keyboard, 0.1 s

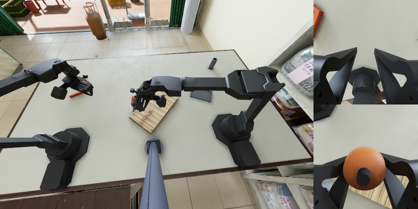R -115 493 297, -54 84 10, 18 0 98, 38. L -385 502 360, 0 100 1, 92 1 -39, 34. Head -6 60. Camera 652, 0 87 50, 100 0 0

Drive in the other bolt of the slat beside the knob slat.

R> x5 L> x1
